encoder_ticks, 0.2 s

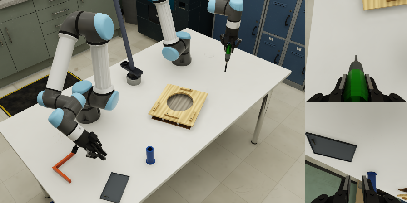R joints -64 -5 137 125 51 67, 461 -589 126, 52 36 -77, -69 71 -13, 21. L joints -16 -15 113 97 90 -91, 459 396 277, -1 0 -100, -97 -25 1, 30. Camera 1286 -1002 1202, -56 51 -65, 69 72 -3
1323,1989,3610,3475,2628,2812,21,1867,1882,3330,3153,3072,1011,30

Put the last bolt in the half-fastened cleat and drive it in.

1310,2082,3597,3585,2559,2901,21,1867,1882,3328,3151,3071,1010,18
